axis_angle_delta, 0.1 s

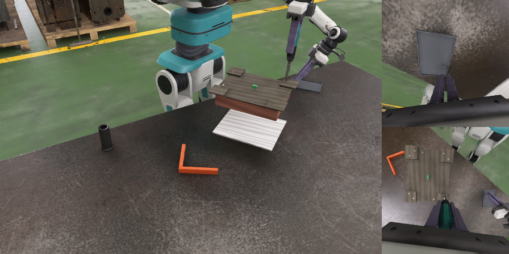R 529 -70 326, -3 0 -100, -21 98 0, 27. L 434 242 44, -40 -31 -86, 60 -80 1, 8. Base. Camera 1045 -1125 802, -56 58 -59, 72 69 0

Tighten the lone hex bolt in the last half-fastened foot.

right position: 0.1 -0.1 -0.2; rotation: -0.04 0.05 -1.00 8.0; gripper: 0.0
left position: 0.0 0.0 0.0; gripper: 0.9
base: 0.0 0.0 0.0
